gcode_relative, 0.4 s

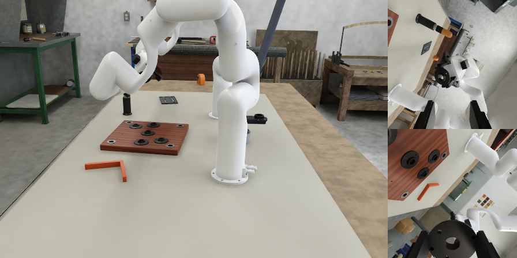R 420 -138 247, -16 94 -30, -67 11 73, 59. L 466 71 277, -5 -100 -8, 45 -9 89, 44. Camera 164 1414 565, 2 -94 -34, -100 -3 2

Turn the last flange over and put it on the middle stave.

T1 G91 G1 X25.6 Y80.5 Z25.3 A9.9 B8.0 C-6.4 S49.7
T2 G91 G1 X-4.0 Y-21.3 Z9.1 A-4.6 B2.5 C2.2 S44.2
